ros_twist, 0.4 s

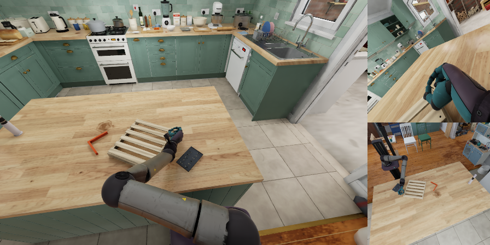R 676 131 69, 92 30 -25, 31 -95 2, 0, tips 18 38 106, 19 53 108, 7 44 69, -10 41 62, -21 40 56. Base. Camera 23 146 777, 70 -9 -71, -13 -99 0

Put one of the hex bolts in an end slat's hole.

twist: {linear: {x: 0.001, y: 0.018, z: -0.003}, angular: {x: 0.05, y: -0.17, z: 0.00}}
gripper: {position: 0.000}
thumb: {thumb_x: 0.000, thumb_y: 0.000, thumb_z: 0.000}
index: {index_x: 0.000, index_y: 0.000, index_z: 0.000}
middle: {middle_x: 0.000, middle_y: 0.000, middle_z: 0.000}
ring: {ring_x: 0.000, ring_y: 0.000, ring_z: 0.000}
little: {little_x: 0.000, little_y: 0.000, little_z: 0.000}
cmd_vel: {linear: {x: 0.000, y: 0.000}, angular: {z: 0.000}}
